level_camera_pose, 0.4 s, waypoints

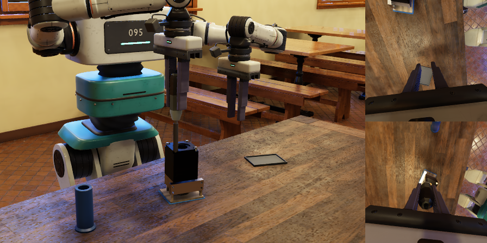R -10 290 1130, 0 100 0, -64 0 77, 30. L 166 383 1364, 0 100 0, -63 0 78, 30. Base. Camera 1311, 1 29 96, 100 -2 0
R498573533500600500436500577030 L542596591500600500437500578030 B500500500

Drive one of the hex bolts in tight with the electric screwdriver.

R497574533500600500436500577000
